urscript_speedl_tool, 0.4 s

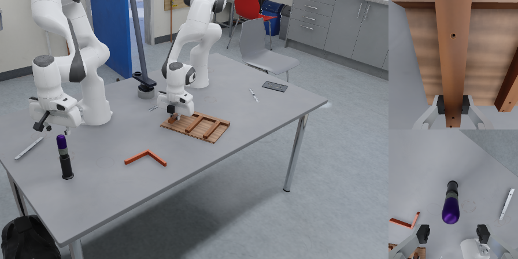R -491 757 1152, 1 100 -1, -95 1 30, 70. L -60 941 1593, 0 100 -1, 89 0 -46, 22. Camera 986, 2 54 84, 100 -4 0

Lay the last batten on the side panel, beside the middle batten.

speedl(in_tool([0.000, 0.000, 0.000, 0.00, 0.00, 0.00]), a=5) # right
rq_move(30) # right
speedl(in_tool([-0.003, 0.000, 0.034, 0.00, 0.00, 0.02]), a=5) # left
rq_move(251) # left
